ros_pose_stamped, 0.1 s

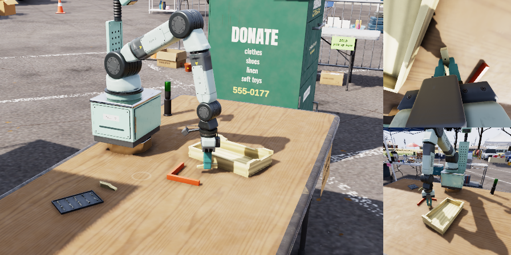R 416 -113 37, 0 0 -100, 44 -90 0, 13. Camera 987 -1631 770, -37 87 -34, 92 39 2
pose: {position: {x: 0.4164, y: -0.1134, z: 0.0370}, orientation: {x: -0.974, y: -0.226, z: 0.002, w: 0.000}}
gripper: {position: 0.0134}

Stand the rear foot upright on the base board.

pose: {position: {x: 0.4047, y: -0.0969, z: 0.0590}, orientation: {x: -0.994, y: -0.106, z: 0.002, w: 0.000}}
gripper: {position: 0.0000}
